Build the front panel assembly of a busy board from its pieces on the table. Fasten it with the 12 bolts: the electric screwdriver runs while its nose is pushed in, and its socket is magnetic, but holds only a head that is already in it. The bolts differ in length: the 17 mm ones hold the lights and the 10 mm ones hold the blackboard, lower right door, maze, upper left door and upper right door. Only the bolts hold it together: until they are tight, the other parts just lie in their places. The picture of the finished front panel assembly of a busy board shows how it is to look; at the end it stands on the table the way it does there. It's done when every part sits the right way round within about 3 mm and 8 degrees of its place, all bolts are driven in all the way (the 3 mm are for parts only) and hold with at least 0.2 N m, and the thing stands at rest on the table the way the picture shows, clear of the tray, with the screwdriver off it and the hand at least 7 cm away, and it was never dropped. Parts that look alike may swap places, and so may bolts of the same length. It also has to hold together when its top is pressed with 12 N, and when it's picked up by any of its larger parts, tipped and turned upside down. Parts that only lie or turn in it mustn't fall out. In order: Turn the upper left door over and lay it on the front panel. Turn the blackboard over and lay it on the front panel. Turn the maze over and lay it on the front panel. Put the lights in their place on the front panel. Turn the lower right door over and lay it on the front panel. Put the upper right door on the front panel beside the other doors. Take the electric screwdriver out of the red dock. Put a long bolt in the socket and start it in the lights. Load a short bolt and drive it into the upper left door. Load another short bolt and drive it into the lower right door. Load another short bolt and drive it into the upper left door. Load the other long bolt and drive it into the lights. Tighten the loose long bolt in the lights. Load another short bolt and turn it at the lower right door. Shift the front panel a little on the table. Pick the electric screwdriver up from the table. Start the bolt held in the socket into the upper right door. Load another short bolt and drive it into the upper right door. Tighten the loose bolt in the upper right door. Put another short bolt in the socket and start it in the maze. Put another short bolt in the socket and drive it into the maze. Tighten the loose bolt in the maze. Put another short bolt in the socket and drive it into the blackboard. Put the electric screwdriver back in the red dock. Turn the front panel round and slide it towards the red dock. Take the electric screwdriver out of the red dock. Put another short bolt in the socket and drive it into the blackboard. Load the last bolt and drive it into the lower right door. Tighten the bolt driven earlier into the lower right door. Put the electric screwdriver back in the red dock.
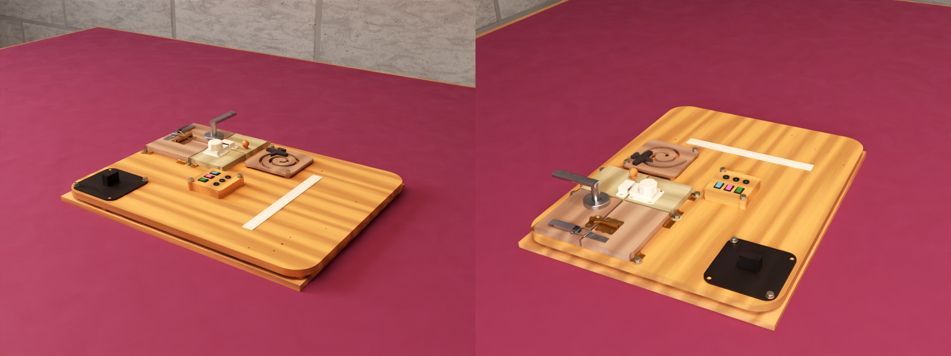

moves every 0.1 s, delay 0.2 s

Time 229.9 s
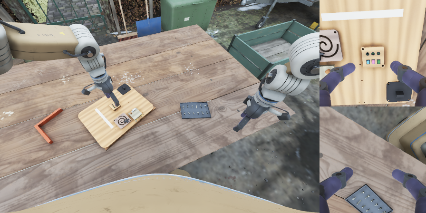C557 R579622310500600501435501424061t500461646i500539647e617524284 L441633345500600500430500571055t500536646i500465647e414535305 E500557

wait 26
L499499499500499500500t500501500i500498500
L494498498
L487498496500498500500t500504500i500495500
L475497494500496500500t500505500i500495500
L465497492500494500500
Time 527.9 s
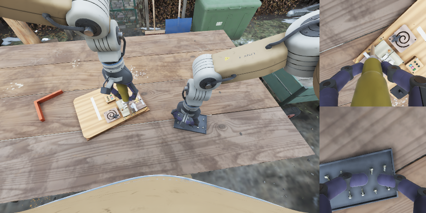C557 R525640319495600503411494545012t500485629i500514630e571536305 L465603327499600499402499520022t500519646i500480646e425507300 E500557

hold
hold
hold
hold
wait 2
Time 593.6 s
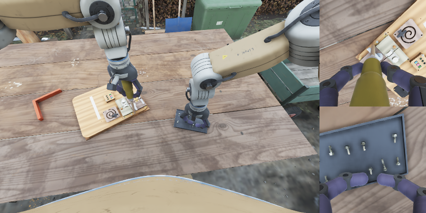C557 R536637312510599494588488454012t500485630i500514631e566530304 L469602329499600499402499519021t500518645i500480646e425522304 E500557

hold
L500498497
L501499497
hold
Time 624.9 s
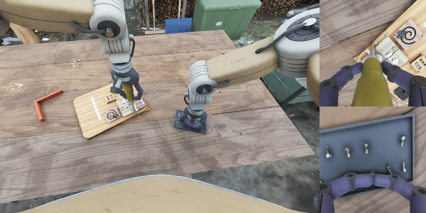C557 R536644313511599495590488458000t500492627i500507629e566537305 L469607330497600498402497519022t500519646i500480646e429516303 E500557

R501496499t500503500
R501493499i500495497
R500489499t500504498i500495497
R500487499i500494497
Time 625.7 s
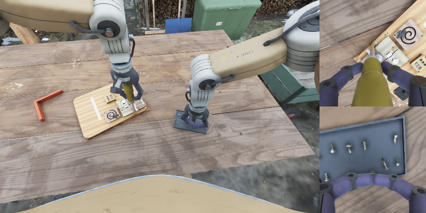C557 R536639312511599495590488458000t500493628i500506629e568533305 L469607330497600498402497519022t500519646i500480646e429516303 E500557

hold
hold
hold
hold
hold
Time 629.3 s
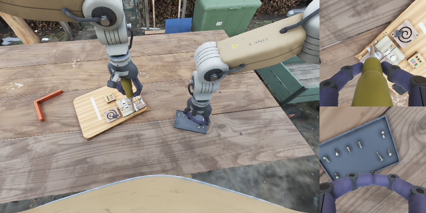C557 R536630313509599494575490434000t500494629i500505630e572528304 L469599329497600499402497519022t500519646i500480646e429511301 E500557

R499497501503544500500 L499493495
R500498501503545500500 L499494494
R499498500502543500500 L500495494
R500497501502544500500e505504500 L500495494
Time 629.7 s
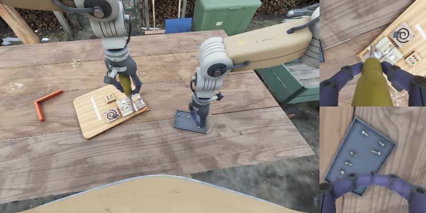C557 R536628314506600495520494402000t500494629i500505630e576531304 L469594328497600499402497519022t500519646i500480646e428507300 E500557

R499497500502544500500e503497500 L500495494
R499497500502545500500 L500495494
R499497500501545500500 L499495494
R499496501500545500500e505501499 L500494495
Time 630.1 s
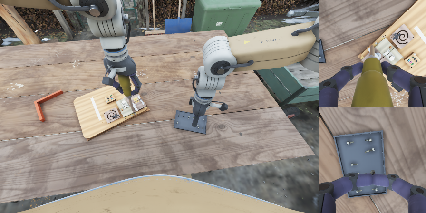C557 R535628315503600496456497410000t500494629i500505630e578532304 L469593326497600499402497519022t500519646i500480646e427506299 E500557

R499497500500543500500e502496499 L500496494e500496500
R499496501500544501500 L499495493
R499496501500544501500 L500493494
R500499500499544500500e505506499 L500497494e501495499
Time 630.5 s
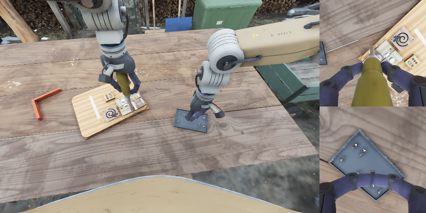C557 R535625315500600496410498456000t500494629i500505630e581530303 L469589324497600498402497519022t500519646i500480646e426503298 E500557

R499496501499544500500e502497499 L500494495
R500496501499544501500 L500494494e501493497
R499497500498544501500 L500495493
R499497500498544501500 L500494494
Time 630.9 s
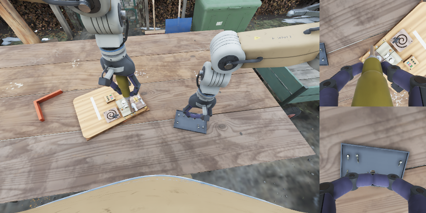C557 R535626317497600496402498521000t500494629i500505630e583533303 L469590322497600499402497519022t500519646i500480646e426502298 E500557

R499497501498543501500t500503499 L500495494
R498497500497542501500i500495497 L500495494
R495497499497535503500t500504498i500494496 L500495494
R492497497497529505500t500502499i500496498 L499495494
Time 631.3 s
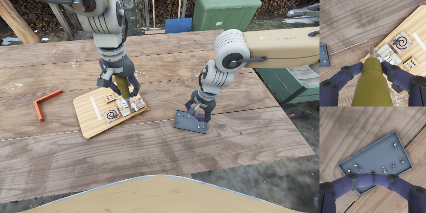C557 R535625317494600497429498571000t500494629i500505630e586536302 L469589320497600499402497519022t500519646i500480646e425500297 E500557

R489496495497519507500 L499495494
R485496494497513510500 L500495494
R483496494497509511500 L500495495
R482497493498507511500t500503498i500495497 L500494495
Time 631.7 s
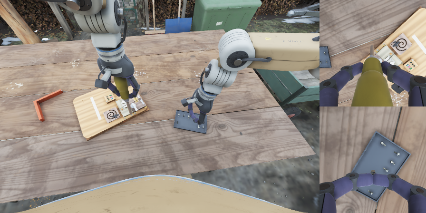C557 R532624316485599496473500596000t500494629i500505630e589540301 L469587318497600499402497519022t500519646i500480646e424499296 E500557

R482497493498506511500 L500494494
R482497492498506512500t500504498i500494496 L500495494
R483497493498506512500i500493496 L499495494
R484497493499505512500t500505497 L499495494
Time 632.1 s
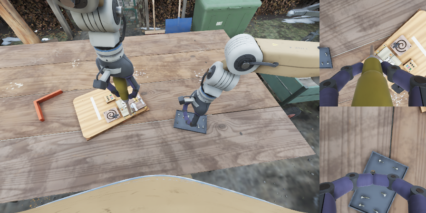C557 R524623314469595495485500599000t500494629i500505630e594544299 L469586316497600499402497519022t500519646i500480646e424498295 E500557

R485497493500505512500t500504498i500494497 L500495494501501500500
R485497493500505512500 L500495494
R484497493499505512500i500493496e509512492 L500495494
R485498494499505511500t500505497i500492495 L500495495
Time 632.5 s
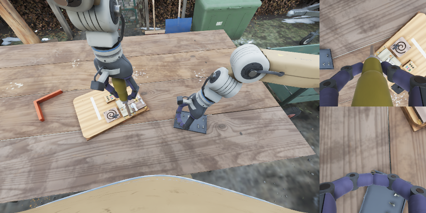C557 R516622312453588497493500600000t500494630i500505630e599550296 L469584314497600499402497520022t500519646i500480646e423497295 E500557

R485498494500505511500 L499495495
R485497494500505512500 L499495494
R486497494501504512500 L499494494
R486498493501504512500 L500494494
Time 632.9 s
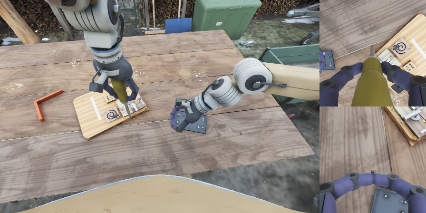C557 R509622309439579501501500600000t500494630i500505631e603556292 L469583313497600500402497520022t500519646i500480646e422496294 E500557

R487498494501504512500 L500495494
R486497494501504512500 L499495495
R487497495501504512500 L499495495
R487498494501503512500 L499495494i500544472
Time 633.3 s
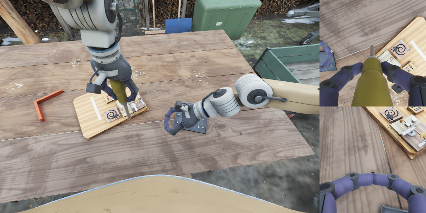C557 R503621307426567505507500600000t500494630i500505631e606564287 L469582311497600500402497520022t500519646i500480646e422495294 E500557

R488499494501503512500 L500495494500500499500
R488499495502503511500 L500495494
R489499495502503511500 L500495494
R489498495502502512500 L499495494
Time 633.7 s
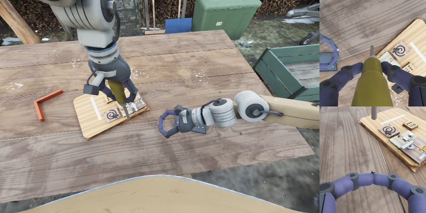C557 R497620306417555509511500599000t500494630i500505631e607572281 L469580309497600500402497520022t500519646i500480646e421495293 E500557

R490498496502502512500 L499495494
R490499496502503512500e497514489 L500495494
R491499495502502511500 L500495495
R492499496502502511500 L501495495
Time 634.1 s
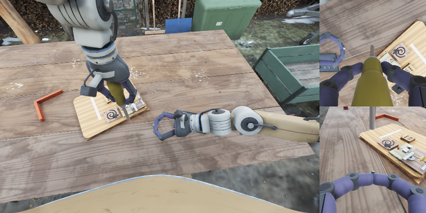C557 R492620304410541514515500599000t500494630i500505631e607579276 L469579307498600500402498520022t500519646i500480646e420494293 E500557

R493499497502502511500 L504496495
R494499497502501511500 L508497496
R494499497502501511500 L513499497e514498500
R494499497502501511500 L517500498
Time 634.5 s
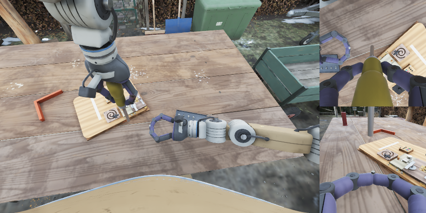C557 R488620303404523518518500598000t500494630i500505631e605585271 L470578305498600500402498520022t500519646i500480646e421493292 E500557

R494500497502501510500 L518501499
R495499497502500508500 L519502499
R497499498502501506500 L517503499
R498499499501501504500 L515504498
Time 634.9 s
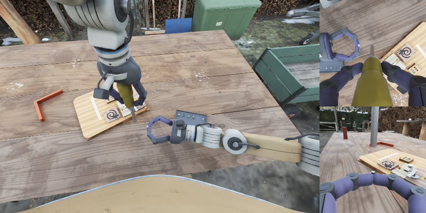C557 R486619302402507519519500598000t500494630i500505631e601590267 L477578305497600499402498520022t500519646i500480646e427493293 E500557

R498499499 L512506498
L509506499
L506504499
L503501499
